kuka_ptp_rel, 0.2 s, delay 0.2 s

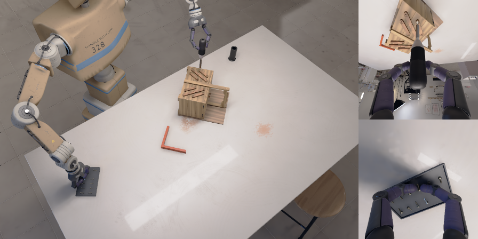R joints 79 69 -113 73 -55 9 2, 317 -556 761, 0 6 -100, -7 100 6, 7, tips 0 -12 129, 0 12 131. L joints 123 47 -106 102 -58 8 28, 515 234 1100, 48 -34 -81, 56 83 -2, 28, tips 0 22 145, 0 -23 146. Torso joints 501. Base. Camera 996 -780 2135, -28 47 -84, 85 52 0

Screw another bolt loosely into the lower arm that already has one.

R: PTP_REL {A1 -0.05, A2 0.01, A3 -0.01, A4 0.00, A5 0.05, A6 0.00, A7 -0.01}
R: GRIP(0.0)
R: SET_index({index_x 0.0, index_y -1.0, index_z 0.2})
L: GRIP(12.9)
